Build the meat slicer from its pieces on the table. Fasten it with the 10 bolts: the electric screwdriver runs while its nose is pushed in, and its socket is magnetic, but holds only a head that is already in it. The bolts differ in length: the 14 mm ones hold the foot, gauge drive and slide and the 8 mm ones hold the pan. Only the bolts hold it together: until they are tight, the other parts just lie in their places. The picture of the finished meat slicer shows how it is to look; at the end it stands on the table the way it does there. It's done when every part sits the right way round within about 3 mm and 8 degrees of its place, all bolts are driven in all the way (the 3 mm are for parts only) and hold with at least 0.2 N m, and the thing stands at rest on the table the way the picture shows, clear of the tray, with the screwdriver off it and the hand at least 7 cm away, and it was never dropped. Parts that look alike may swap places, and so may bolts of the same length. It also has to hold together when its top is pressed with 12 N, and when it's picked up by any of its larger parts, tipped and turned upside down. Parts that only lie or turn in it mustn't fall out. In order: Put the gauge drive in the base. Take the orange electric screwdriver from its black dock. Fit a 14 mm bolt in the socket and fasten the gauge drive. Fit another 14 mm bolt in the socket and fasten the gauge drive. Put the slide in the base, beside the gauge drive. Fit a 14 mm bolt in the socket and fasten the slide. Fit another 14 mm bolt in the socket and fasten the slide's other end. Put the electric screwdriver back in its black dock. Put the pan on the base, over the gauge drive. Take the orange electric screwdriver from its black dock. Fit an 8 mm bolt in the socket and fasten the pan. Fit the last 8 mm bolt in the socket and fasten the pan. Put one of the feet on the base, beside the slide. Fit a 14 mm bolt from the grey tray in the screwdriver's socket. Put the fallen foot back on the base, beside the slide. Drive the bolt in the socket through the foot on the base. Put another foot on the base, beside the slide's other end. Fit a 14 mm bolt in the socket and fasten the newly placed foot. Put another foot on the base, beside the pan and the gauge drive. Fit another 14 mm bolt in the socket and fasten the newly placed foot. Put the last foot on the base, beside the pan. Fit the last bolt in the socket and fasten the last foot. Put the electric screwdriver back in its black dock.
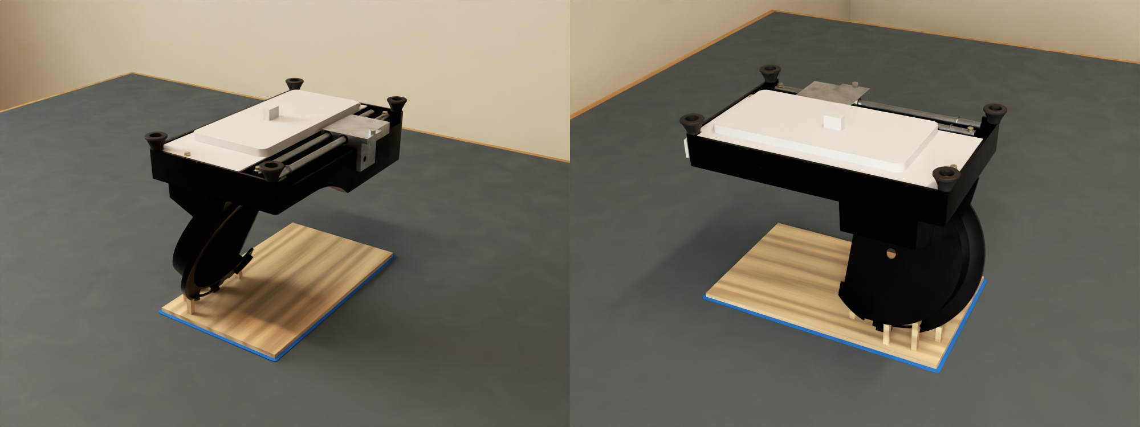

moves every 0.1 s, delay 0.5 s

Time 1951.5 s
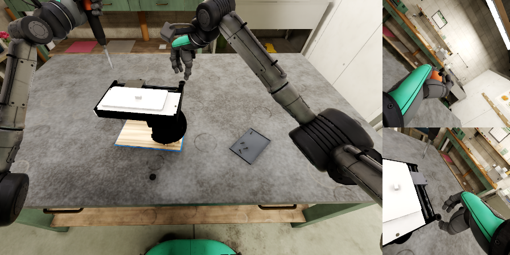C551 R494571365497600505445494583030t515524624i524569625m506570626r490540566l479539560e565562291 L447523384586493551551508414000t536436603i519464570m505465570r491468564l478468560e408577270

hold
hold
hold
hold
Ll500490489
hold
Lm500492488
hold
hold
hold
hold
hold
hold
Lm499492488
hold
hold
hold
hold
hold
Lm500492488r501487491
hold
hold
Lr500487491
Ll500490490
hold
Lm501492488
hold
hold
hold
hold
hold
hold
Lm500492487
hold
Lr499487491
hold
hold
Lm499492488
hold
hold
hold
hold
Lm500492488
Lr500487491
hold
hold
hold
hold
Ll499490490
Lm501492488
hold
hold
hold
hold
Ll500490490
Lm500492488
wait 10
Lm499492488
hold
hold
hold
Lm500492488
hold
hold
hold
hold
Lr501487491
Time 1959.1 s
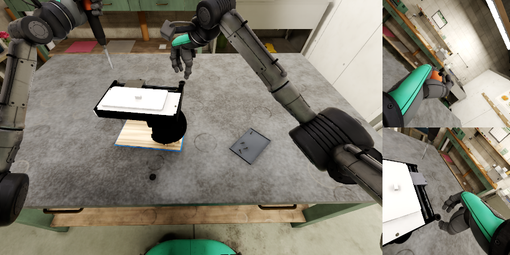C551 R494571365497600505445494583030t515524624i524569625m506570626r490540566l479539560e564562291 L447523384586493551551508414000t536436603i520464570m505465569r491468564l478468559e408577270

hold
hold
Lr500487491
Lm501492488
hold
hold
hold
Lm500492488
hold
hold
hold
hold
Li501491485
hold
Lr499487491
hold
hold
hold
Lm499492488
hold
hold
Lm500492488
Lr500487491l500490489
hold
Li502491485
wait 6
Rt500498500i500503501m500499499 Lm501492488
Rt499489501i498514502m499488491
Rt500476501i496524501m499478475
Rt500471499i495528498m500479461 Ll499490490
Rt501477498i495522496m501487465 Lm500492488
Rt500485497i495512497m501496479
Rm501498492
Rm500500495
Rt500499500m500500496
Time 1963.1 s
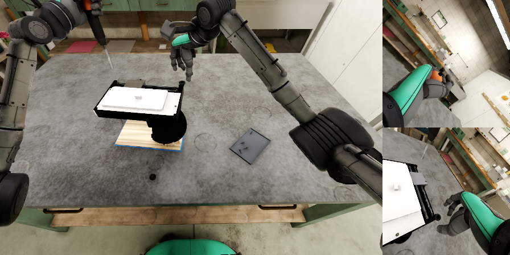C551 R494571365497600505445494583053t515502626i520594627m505547599r490540566l479539560e564562291 L447523384586493551551508414000t536436603i520464570m506465569r491468564l478468559e408577270

hold
Rm500500499
hold
hold
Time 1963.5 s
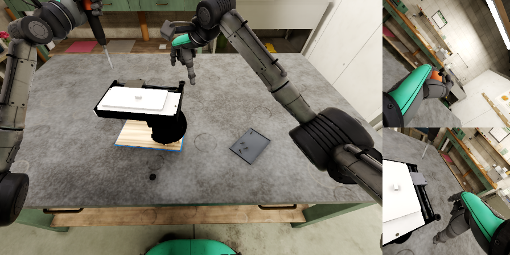C551 R494571365497600505445494583071t515488623i515606624m506543578r490540566l479539560e564562291 L447523384586493551551508414000t536436603i520464570m506465569r491468564l478468559e408577270

hold
Ll500490489
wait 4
Lm499492488r501487491
R503502498500499500500t500505502i500490502 L500499496
R507507495500496500500 L499499490500500501500
R514514490500491500500i500492501e520510492 L498500479501501502500m500492488r500487491
R521522484500485500500t500506500i500495500 L498501466501502503500
R527529481500482500500i500496500 L496502456501503503500l500490490
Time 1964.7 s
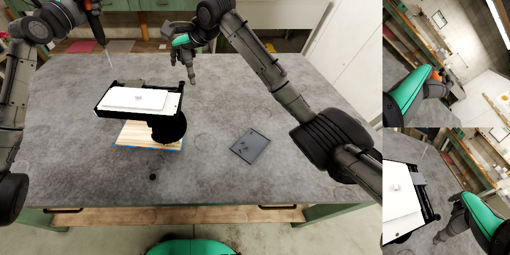C551 R494571365497600505445494583072t515488623i515606624m506543575r490540566l479539560e564562291 L447523384586493551551508414000t536436603i520464570m506465569r491468564l478468559e408577270

R531531479500480500500t500504500i500496499 L495502451501503503500
R533535478499479499500t500505500i501496500 L495502449502503503500e477504457
R534543476497478498500t500506500i503488504 L496503450502504504500
R531546475496477498500 L497503451501504504500
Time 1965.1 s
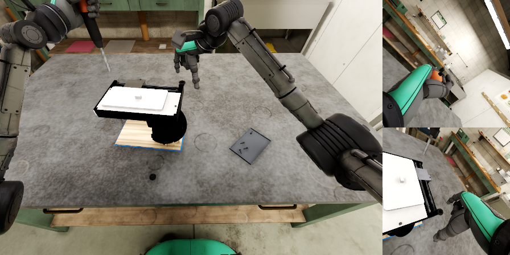C551 R498575362497600505437494577061t515493624i515595626m506543575r490540566l479539560e569564289 L446523378586493550550509414000t536436603i520464570m505465569r491468564l478468559e406578266

R532533479498478499500t499504497 L496503451501504504500
R533533478499478499500t500505493 L499506452502505505500
R534533478499478499500t500504493 L504510456504507506500
R534533479499478499500t500503494 L512516463505509508500
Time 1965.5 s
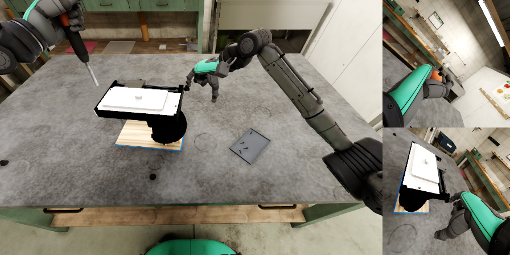C551 R513591352494600505415493552053t515501624i515595625m506543575r490540566l479539560e585574278 L444525355588496547547513413000t536436603i520464570m505465569r491468564l478468559e395583246

R534534478499478500500t500506491 L519522471506511511500
R533534478499479500500t500506491 L525527476507512513500r499487491
R532532479500480499500t501507492 L528529478507513514500
R528527483500483499500t501505496 L529530478507514514500
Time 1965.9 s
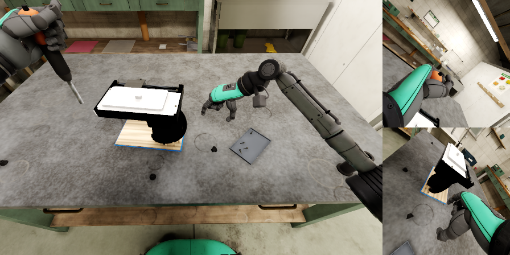C551 R525603344494600502404494526047t515507620i515595625m506543575r490540566l479539560e592576271 L443527336591499542542518411000t536436603i520464570m505465569r491468564l478468559e392583231

R520519487499488500500 L528529478507514514500m501492488
R511511492499492500500t500506499 L528529477508513514500
L528532477508513514500
L529532477507513514500
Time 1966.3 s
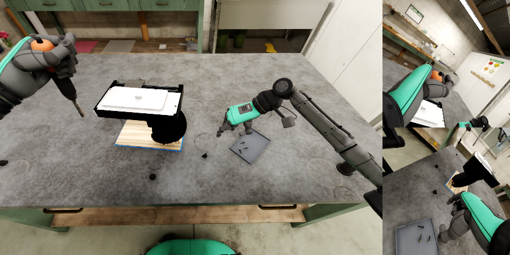C551 R539618334494600500400494494040t515514609i515595625m506543575r490540566l479539560e598577264 L451538324595511529524531408000t536436603i520464570m505465569r491468564l478468559e395586218

L530530476507513515500m500492488
R500500500 L530529476507513515500
L530530476507513514500
Rt500498500i500494501m500500499 L530530475507513514500
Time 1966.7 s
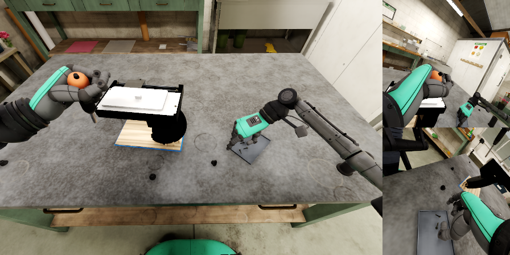C551 R547625329494600499403494478033t516520606i515595625m506543575r490540566l479539560e600578261 L464552313595527513500544410000t536436603i520464570m506465569r491468564l478468559e400590214

Rt501504499i501483501m500500497r500501498l500500498 L529529475508512514500
Rt501510497i502473499r500500497l500500497 L529529476508512515500
Rt501513496i502473497m500500497r500500497l501500497 L530529477508512515500
Rt501511497i501482497m500500497r500500497l501501497 L531529477508513514500
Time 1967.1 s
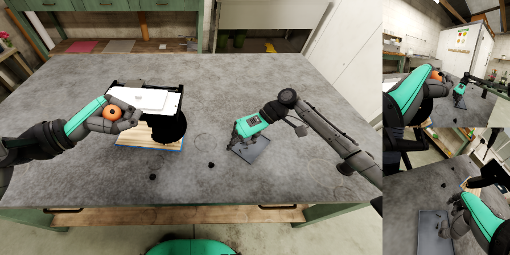C551 R547625329495600499403494478031t516523606i515595625m506543575r490540566l479539560e600578261 L478568301588547497470551419000t536436603i520464570m506465569r491468564l478468559e402591211

Ri501492498m500500497r500500497 L531531476508513514500
Rt501504499i500497498m500500497r500500497l500500498 L531531476508512514500e505506512
Rt500503499i500499496m500500497r500500497l500500498 L532529476508512514500r500487492
Rt500504499i500499493m500500497l500500498 L532528476508512514500l499490490
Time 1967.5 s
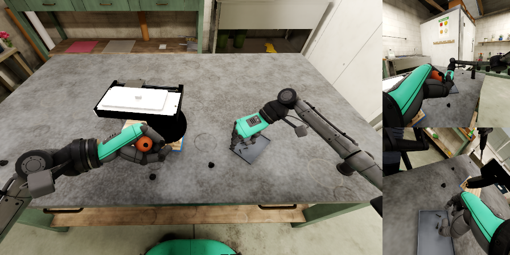C551 R547625330495600499403494478014t517529604i516572626m506543572r490540564l479539557e600578261 L489581291577563489449551431000t536436603i520464570m506465569r491468564l478468559e401590211

Rt501505498i501500491m500500497r500501497l500501498 L530530476508512514500
Rt501505498i501501491m500500497l500501498 L528530477508511514500
Rt499496505i500499492m500500509r500500508l500499507 L528528478507511513500r500487491
L524523480506509511500l500490490
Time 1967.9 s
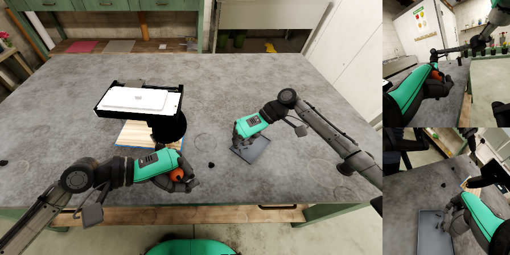C551 R547625330495600499403494478000t518539602i517559621m506543567r490540560l479540554e600578261 L504597279559579483425545451000t536436603i520464570m506465569r491468564l478468559e402592218

Ri500499498m500501507 L518516485505507508500e517509503
Ri500499500m500501502 L511509491504504505500m499492488
hold
Rm500500501
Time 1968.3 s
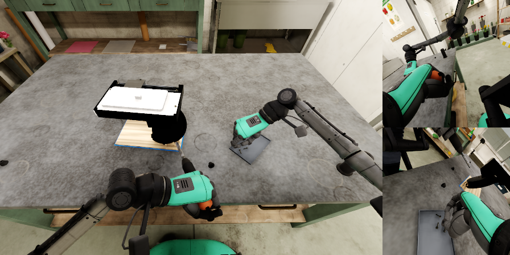C551 R547626330495600499403494478000t519544600i518558611m506543564r490541557l479541552e600578261 L515609270541590484412535468000t536436603i520464570m506465570r491468564l478468560e407596223

L499499500501500500500m500492488
hold
L500499500
hold
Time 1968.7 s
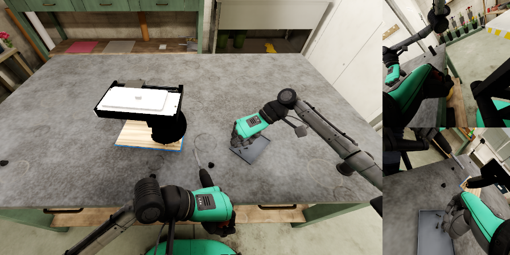C551 R547626330495600499403494478000t517538606i518557608m506543573r490540566l479539560e600578261 L521616265530594486406527478000t536436603i520464570m505465570r491468564l478468560e415599225

hold
hold
hold
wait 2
L500499500502500500500
